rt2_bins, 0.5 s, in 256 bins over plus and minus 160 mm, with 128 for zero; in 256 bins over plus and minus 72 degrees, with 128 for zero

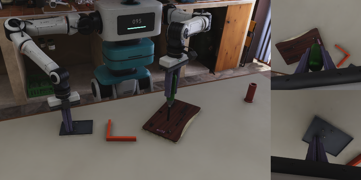R 333 -419 17, 14 0 -99, -5 100 0, 2. L 530 -18 229, 0 0 -100, 34 -94 0, 32. Base. Camera 1269 -531 774, -77 37 -52, 42 91 2

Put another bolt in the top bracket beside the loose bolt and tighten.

0 129 131 143 129 128 126 255 128 128 128 128 128 128 254 128 128 128
